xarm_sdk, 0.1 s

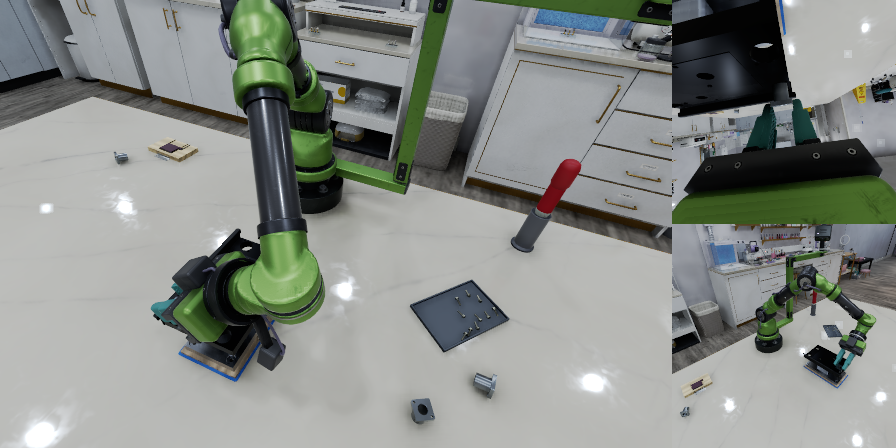R 445 21 123, 1 -80 -60, 100 1 0, 26. Camera 607 294 500, -70 -25 -67, -38 92 6
arm.set_servo_cartesian([444.7, 20.7, 123.2, 179.7, 53.2, 90.2])
arm.set_gripper_position(233)

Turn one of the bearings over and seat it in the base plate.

arm.set_servo_cartesian([443.7, 22.8, 122.6, 180.0, 56.8, 90.4])
arm.set_gripper_position(0)
